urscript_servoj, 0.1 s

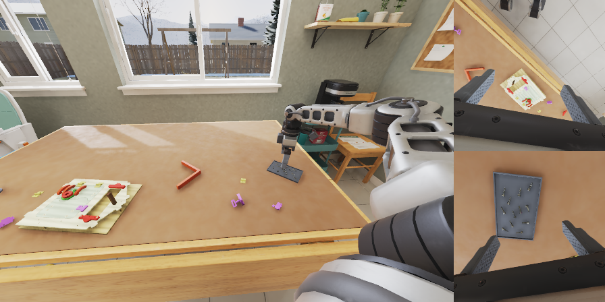R joints 108 75 -124 67 -78 77 132, 417 -573 92, 0 0 -100, -61 79 0, 104. L joints 142 25 -99 74 -47 115 -125, 382 132 490, 0 0 -100, 0 100 0, 110. Torso joints 351. Base. Head -35 33. Camera 113 -51 485, 69 -48 -54, -57 -82 0
servoj([1.8885, 1.3006, -2.1717, 1.1712, -1.3700, 1.3382, 2.3019]) # right
rq_move(13) # right
servoj([2.4846, 0.4397, -1.7333, 1.2837, -0.8124, 2.0126, -2.1896]) # left
rq_move(0) # left
set_torso([0.351])
set_base([0.000, 0.000, 0.0000])
set_head([-0.6092, 0.5755])

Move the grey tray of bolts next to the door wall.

servoj([1.8286, 1.2779, -2.1718, 1.0686, -1.3361, 1.2989, 2.4712]) # right
rq_move(0) # right
set_base([0.000, 0.000, -0.0003])
set_head([-0.6073, 0.5748])
